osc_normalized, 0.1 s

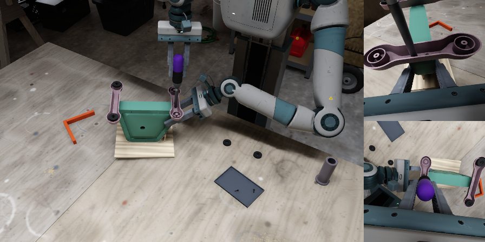R 523 -74 332, 10 1 -99, 57 -82 5, 33. L 538 -107 120, 51 -69 -52, -80 -60 0, 47. Base. Camera 1266 409 976, -61 -38 -70, -53 85 0

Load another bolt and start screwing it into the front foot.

[0.000, 0.000, 0.000, 0.000, 0.000, 0.000, 0.64, 0.000, 0.000, 0.000, 0.000, 0.000, 0.000, 0.43, 0.000, 0.000, 0.000]
